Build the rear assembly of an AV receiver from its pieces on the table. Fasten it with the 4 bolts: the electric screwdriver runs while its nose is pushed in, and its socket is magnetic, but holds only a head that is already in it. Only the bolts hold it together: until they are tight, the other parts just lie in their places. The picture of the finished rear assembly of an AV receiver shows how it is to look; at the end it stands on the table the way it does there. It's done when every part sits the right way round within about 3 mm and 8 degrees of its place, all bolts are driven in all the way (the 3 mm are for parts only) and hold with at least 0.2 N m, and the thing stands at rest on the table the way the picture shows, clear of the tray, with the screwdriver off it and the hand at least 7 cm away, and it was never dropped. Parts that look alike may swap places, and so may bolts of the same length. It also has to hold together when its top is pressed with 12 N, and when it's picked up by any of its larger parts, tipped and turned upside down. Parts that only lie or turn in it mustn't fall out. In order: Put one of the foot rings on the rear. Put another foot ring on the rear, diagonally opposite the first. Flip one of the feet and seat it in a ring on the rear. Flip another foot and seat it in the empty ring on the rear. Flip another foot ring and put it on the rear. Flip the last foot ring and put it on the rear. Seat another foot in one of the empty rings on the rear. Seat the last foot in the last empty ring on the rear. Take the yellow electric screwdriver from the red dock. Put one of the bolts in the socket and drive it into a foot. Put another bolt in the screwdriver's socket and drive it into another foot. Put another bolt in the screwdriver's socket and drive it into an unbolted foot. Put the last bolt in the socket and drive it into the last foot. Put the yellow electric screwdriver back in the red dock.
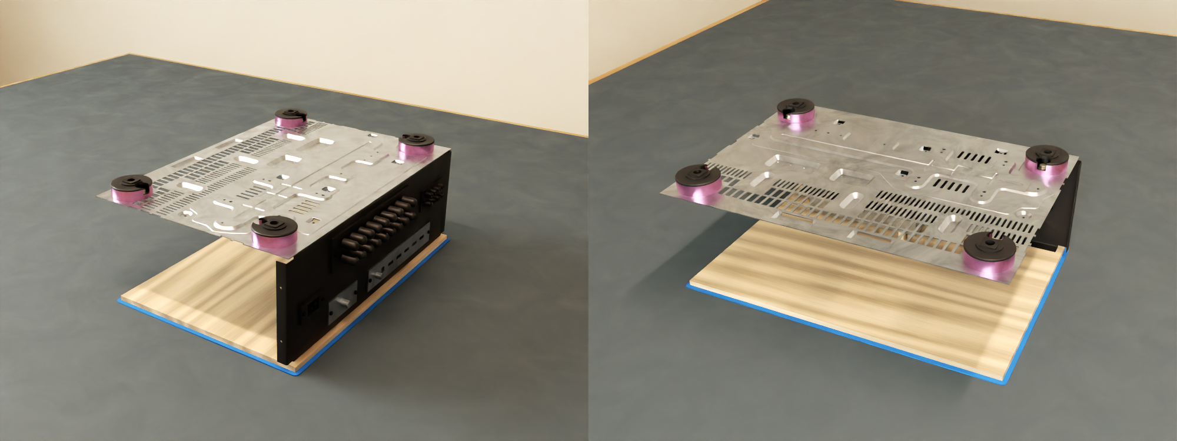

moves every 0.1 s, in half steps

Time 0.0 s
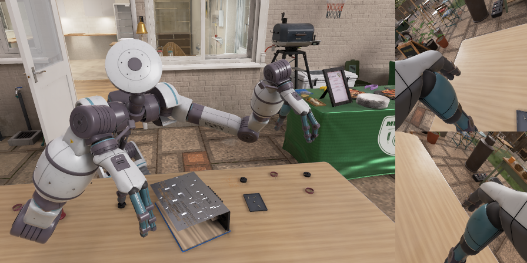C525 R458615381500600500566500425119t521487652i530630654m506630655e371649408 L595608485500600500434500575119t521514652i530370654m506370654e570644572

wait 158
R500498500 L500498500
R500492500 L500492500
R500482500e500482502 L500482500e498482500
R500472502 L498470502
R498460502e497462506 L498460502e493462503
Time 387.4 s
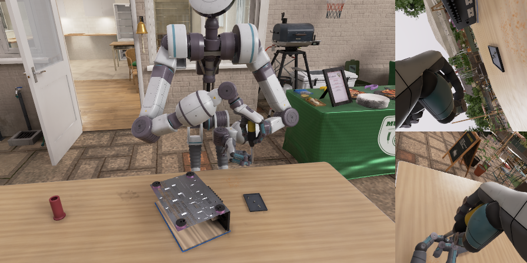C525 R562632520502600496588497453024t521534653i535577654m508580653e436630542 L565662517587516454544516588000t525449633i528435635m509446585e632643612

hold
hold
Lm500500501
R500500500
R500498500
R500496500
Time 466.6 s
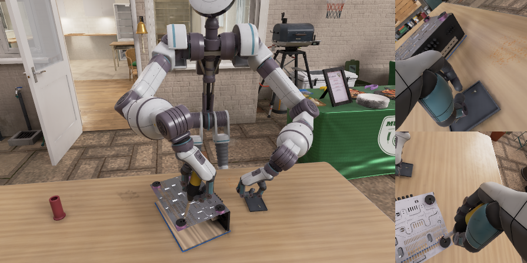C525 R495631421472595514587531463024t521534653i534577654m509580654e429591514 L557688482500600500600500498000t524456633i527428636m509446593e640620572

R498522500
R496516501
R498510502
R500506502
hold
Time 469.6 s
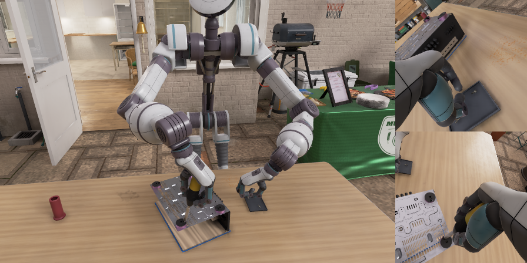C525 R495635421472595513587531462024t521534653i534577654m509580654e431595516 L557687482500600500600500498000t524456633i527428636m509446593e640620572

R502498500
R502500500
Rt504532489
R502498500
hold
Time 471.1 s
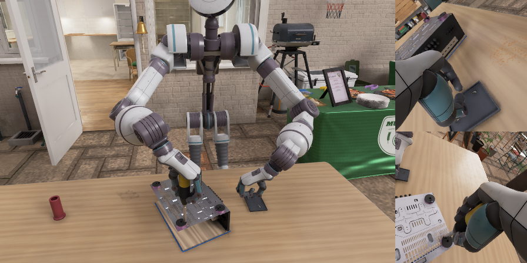C525 R488636424492600504592509461024t521534653i534577654m509580654e418604527 L557687482500600500600500498000t524456633i527428636m509446593e640620572

R500496502498500498500
R500500502
hold
Ri497485495
hold
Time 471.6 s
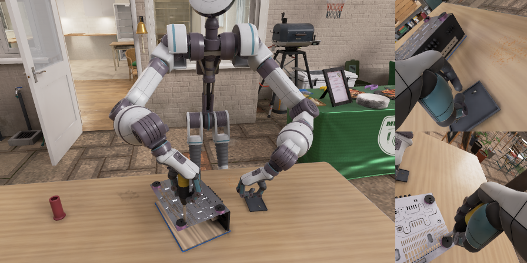C525 R488636425494600503592506461024t521534653i534577654m509580654e417604527 L557687482500600500600500498000t524456633i527428636m509446593e640620572

hold
hold
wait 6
Re530526503
hold
hold
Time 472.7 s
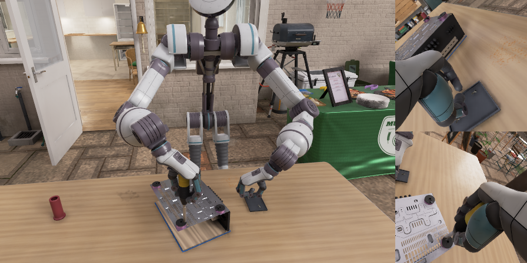C525 R488636425495600503592506461024t521534653i534577654m509580654e421608528 L557687482500600500600500498000t524456633i527428636m509446593e640620572

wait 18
Rt503531489
hold
hold
hold
hold
hold
hold
Rt502531489
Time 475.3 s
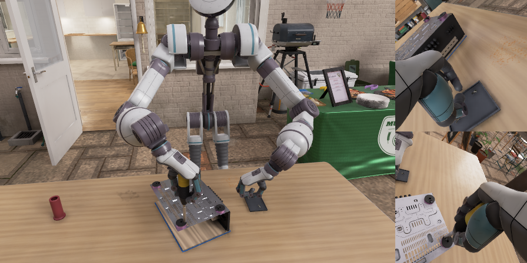C525 R488636424494600503592506461024t521534653i534577654m509580654e421607528 L557687482500600500600500498000t524456633i527428636m509445593e640620572

R502498502
R504498503
Ri497486495
R502500498
R501498496
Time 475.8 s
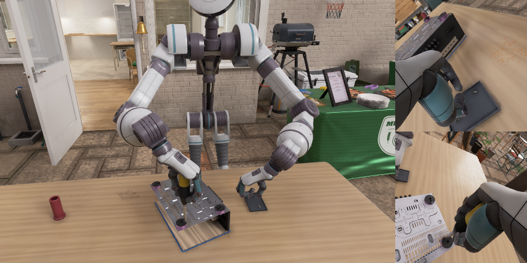C525 R488636425494600503592507461024t521534653i534577654m509580654e421608528 L557687482500600500600500498000t524456633i527428636m509446593e640620572

R499498496
R498500498
R498500502
hold
R499498506
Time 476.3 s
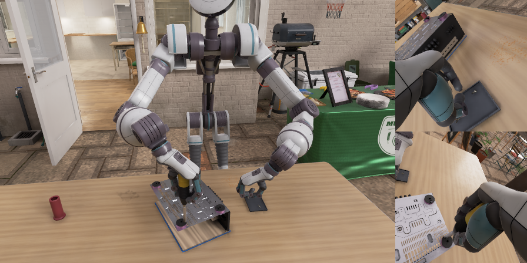C525 R488636424494600503592507461024t521534653i534577654m509580654e421607528 L557687482500600500600500498000t524456633i527428636m509446593e640620572

R499498504
R498500502
R496498497
R496498497
R500500498
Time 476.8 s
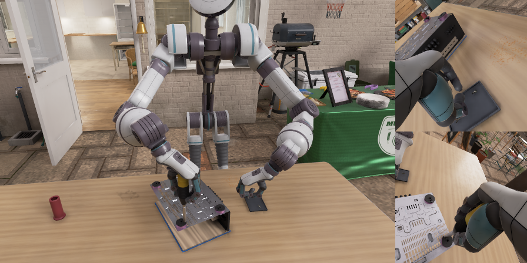C525 R487636425494600503592506461024t521534653i534577654m509580654e421608528 L557687482500600500600500498000t524456633i527428636m509446593e640620572

hold
R504500501
hold
hold
hold
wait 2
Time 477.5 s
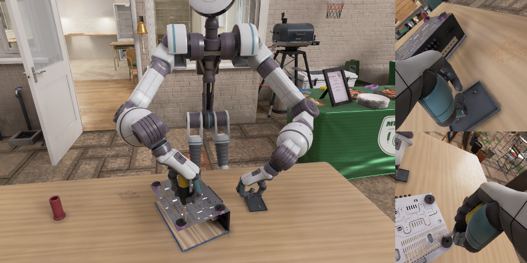C525 R488636425494600503592507461024t521534653i534577654m509580654e421608528 L557687482500600500600500498000t524456633i527428636m509446593e640620572

hold
Rt503531489e510508500
hold
hold
hold
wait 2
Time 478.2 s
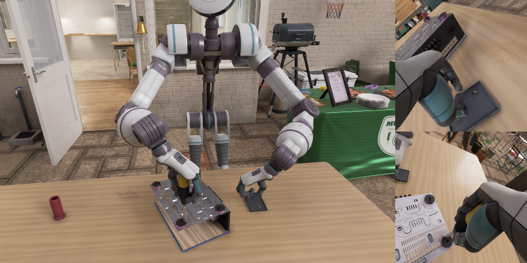C525 R488636424494600503592507461024t521534653i534577654m509580654e422609528 L557687482500600500600500498000t524456633i527428636m509446593e640620572

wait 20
R500502500
R500504500i498486495
R500508500
hold
R500508500
R500508500
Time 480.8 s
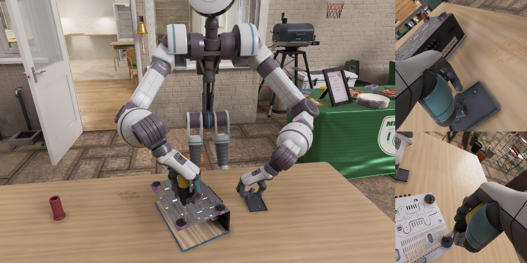C525 R488637424494600503592506461024t521534653i535577654m509580654e422609528 L557687482500600500600500498000t524456633i527428636m509446593e640620572

Rt504531489
R500508500
R500508500
hold
R500508500
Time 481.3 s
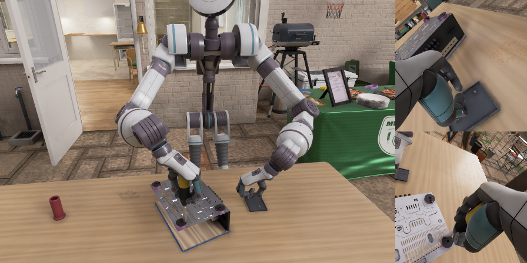C525 R488637425494600503592506461024t521534653i535576654m509580653e422609528 L557687482500600500600500498000t524456633i527428636m509446593e640620572

hold
R500510500
hold
hold
Rm499484493
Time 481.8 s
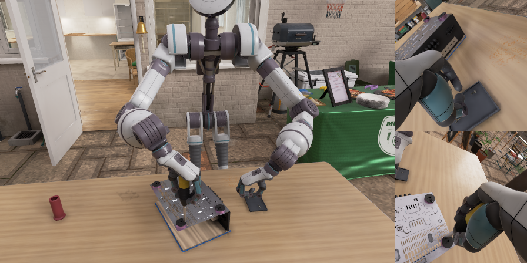C525 R488637425494600503592506461024t521534652i535576654m509580653e422609529 L557687482500600500600500498000t524456633i527428636m509446593e640620572

hold
R498508500
hold
hold
R500510500
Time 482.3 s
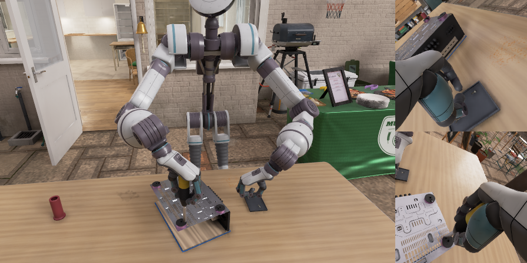C525 R488638425494600503592506461024t521534652i535576654m508580653e422609529 L557687482500600500600500498000t524456633i527428636m509446593e640620572

hold
hold
hold
hold
hold
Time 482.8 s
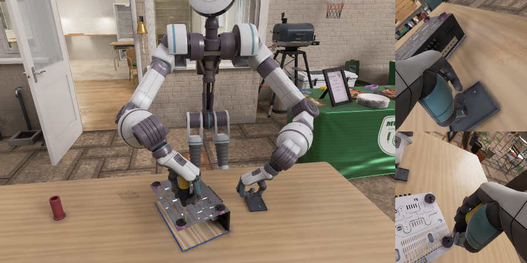C525 R488638425494600503592506461024t521534652i535576654m508580653e422609529 L557687482500600500600500498000t524456633i527428636m509446593e640620572

hold
Re510508502
hold
hold
hold
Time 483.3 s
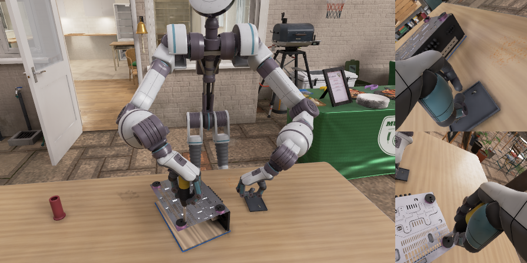C525 R488638425494600503592506461024t521534652i535576654m508580653e423610529 L557687482500600500600500498000t524456633i527428636m509446593e640620572

R498510500
hold
hold
hold
hold
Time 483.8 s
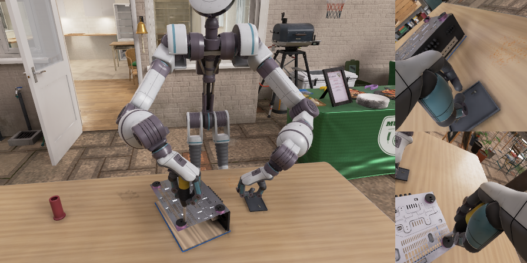C525 R488638425494600503592506461024t521534652i535576654m508580653e423610529 L557687482500600500600500498000t524456633i527428636m509446593e640620572

hold
R500510500
hold
hold
hold
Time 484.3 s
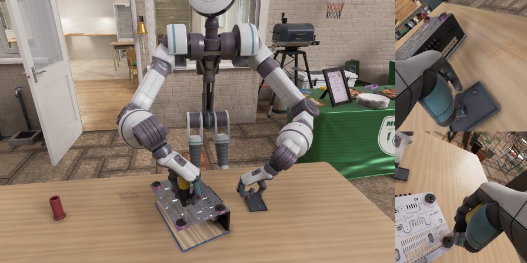C525 R488638425494600503592506461024t521534652i535576654m508580653e423610529 L557687482500600500600500498000t524456633i527428636m509446593e640620572

hold
hold
R498510500
Rt510532490i497489497m499482493
Rt513532490i497490497
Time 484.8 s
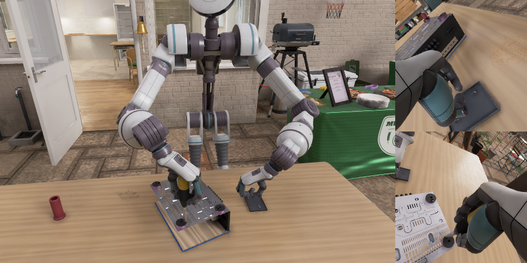C525 R488638425494600503592506462023t517534652i534575654m509581653e424610529 L557687482500600500600500498000t524456633i527428636m509446593e640620572

Ri497489496
Rt507532489i497487495
Rt505532489m500484493
Rt504532489
hold
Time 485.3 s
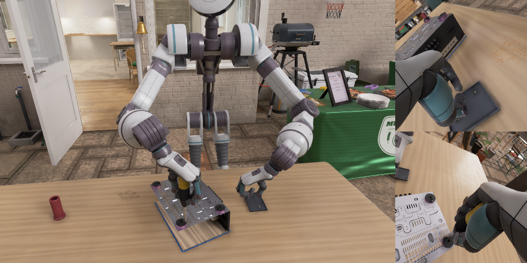C525 R488638425494600503592506461024t522534653i534577654m508579653e423610529 L557687482500600500600500498000t524456633i527428636m509446593e640620572

hold
hold
hold
hold
R498506500
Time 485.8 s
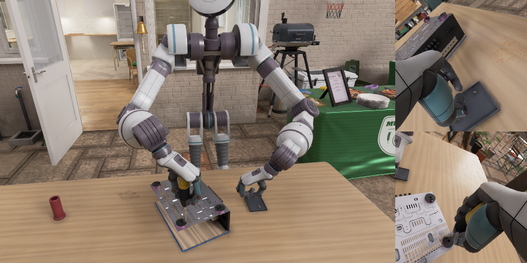C525 R488638425494600503592506461024t522534653i534577654m509579653e423610529 L557687482500600500600500498000t524456633i527428636m509446593e640620572

R498502500t503532489
R500498500
R500492500
R498488500
R498484500
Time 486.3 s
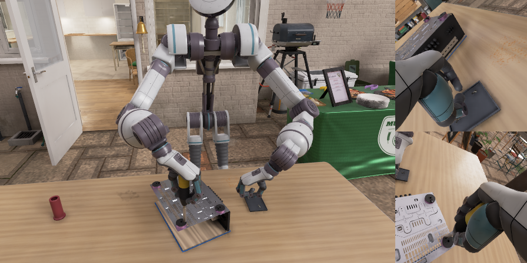C525 R488637425494600503592507461024t522534653i534577654m509580653e423610529 L557687482500600500600500498000t524456633i527428636m509446593e640620572

R500470500
R500462500
R500470502
R500482500502500500500
R500490500
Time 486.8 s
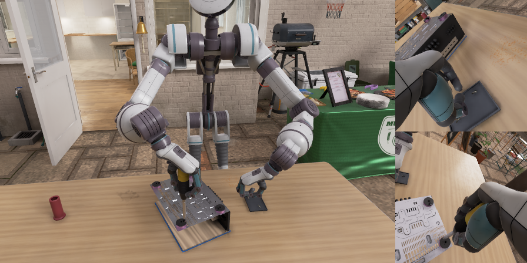C525 R488631425494600503592507461024t522534653i534577654m509579653e423608527 L557687482500600500600500498000t524456633i527428636m509446593e640619572

hold
hold
hold
Rt503532489
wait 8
Rt502532489
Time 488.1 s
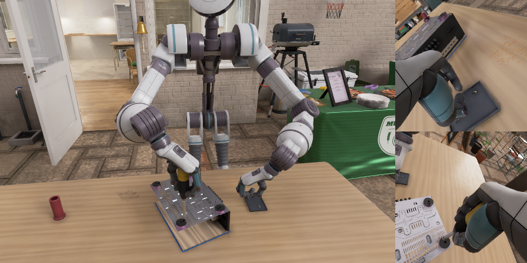C525 R488630424494600503592507461024t522534653i534577654m509580653e423607527 L557687482500600500600500498000t524456633i527428636m509446593e640619572

hold
hold
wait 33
L500502502
Ri498487495 L501504508
L499510518500502500500t500501500i500499499
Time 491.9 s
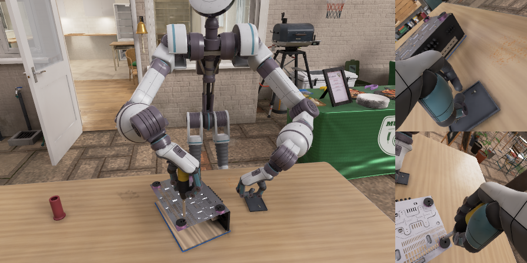C525 R488630424494600504592507461024t521534652i534577654m509580653e423607527 L557688482500600500600500498000t524456633i527428636m509446593e640620572

L499516526500504500500
Ri497487496 L499520528500506500500t500502500
L502522525500506500500t500501500
L503520517500508500500
L505514509500512500500
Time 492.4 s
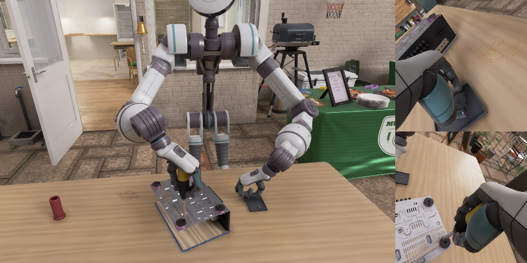C525 R488630425494600504592507461024t521534652i534577654m509580653e423607527 L557692488500600500600500493001t524457633i527427635m509446593e641621575

L506506501500520500500
L508502499500528498500i499499501
L509502497500536498500
L507500497500538500500
L505500497502540500500e481484458
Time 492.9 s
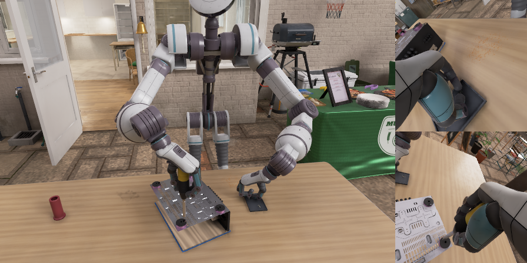C525 R488630425494600504592507461024t521534652i534577654m509580653e423607527 L559693488500600499595500469001t524457633i527426635m509445593e638620570

L505500497502540498500
L505498495500540498500
L503498496500540500500
L505498497500540500500
L503498494500540498500
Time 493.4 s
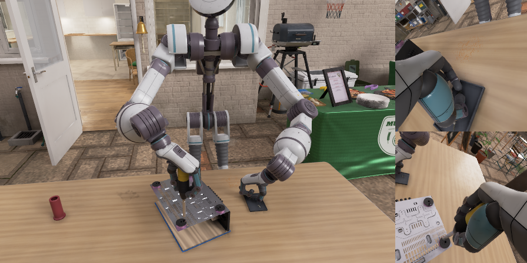C525 R488630425494600504592507461024t521534652i534577654m509580653e423607527 L560693487499600499578500438001t524457633i527426635m509445593e633616560

L503498494500538498500
L501500494500538498500
L501500496500534498500
L500498498500526498500
L500494498500516498500
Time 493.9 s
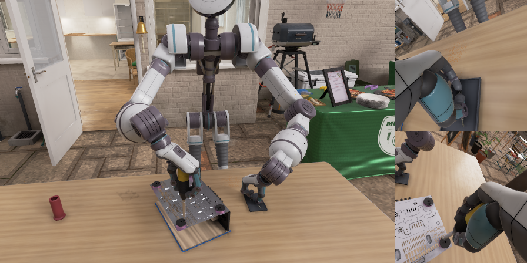C525 R488630424494600504592507461024t521534652i534577654m509580653e423607527 L561693486500600499556499417001t524457633i527426635m509445593e627614553

L500490500
L500486500500494500500t500499500i500501500
L502480500500484500500i500502499m500500498
L502480500502474498500t500498499m500500496
L500480500502466498500
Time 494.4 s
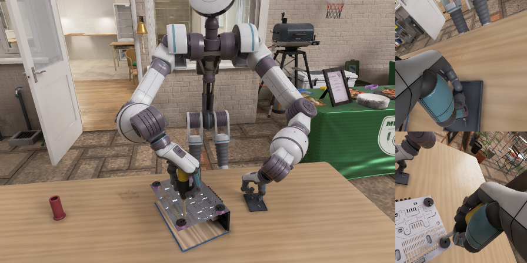C525 R488630425494600504592507461024t521534652i534577654m509580653e423607527 L561690486501600499560499420000t524456633i527427635m509445592e629613554

L500482502500462500500t500499500m500500496e530500526
L502482502500460500500
L502480502500460500500
L502482502502460500500i500500501m500500503
L502482502500460500500m500500503
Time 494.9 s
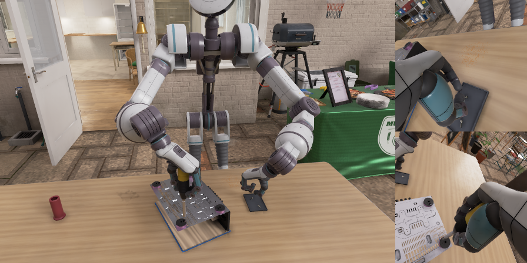C525 R488630425494600504592507461024t521534652i534577654m509580653e423607527 L561685486502600501584499446000t524455633i527428635m509445588e636614561

L502480500500460502500
L502482502500460502500m500500503
L502484502500460500500
L502482502500462500500
L502484502500462500500
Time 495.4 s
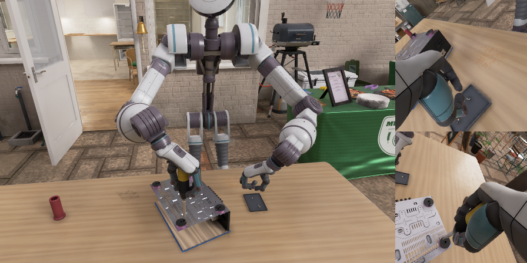C525 R488630425494600504592507461024t521534652i534577654m509580653e423607527 L561680487502600502598499478000t524455633i527428636m509446592e643615569

L502482500500460502500
L500482502502460502500e529498532
L504482503500460502500
L504482503500460500500
L504482503500460500500
